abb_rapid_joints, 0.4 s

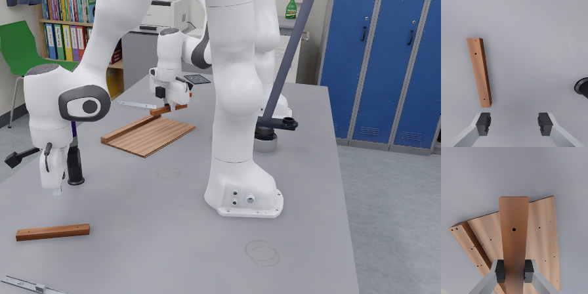R joints 12 12 28 151 -16 19 -1, 374 -68 88, 1 2 -100, -82 57 0, 21. L joints -16 9 -11 148 5 23 -7, 455 561 105, 0 0 -100, 40 -92 0, 60. Camera -71 1325 632, 15 -89 -44, -98 -19 5
T_ROB_R: MoveAbsJ [11.8,11.6,27.8,150.9,-15.7,18.6,-1.1], vmax, fine, tool0;
T_ROB_R: g_MoveTo 21.4;
T_ROB_L: MoveAbsJ [-15.5,9.1,-10.8,148.2,4.6,22.9,-7.0], vmax, fine, tool0;
T_ROB_L: g_MoveTo 60.4;

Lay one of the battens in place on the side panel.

T_ROB_R: MoveAbsJ [6.1,12.2,33.1,150.4,-18.6,19.8,-28.7], vmax, fine, tool0;
T_ROB_R: g_MoveTo 0.0;
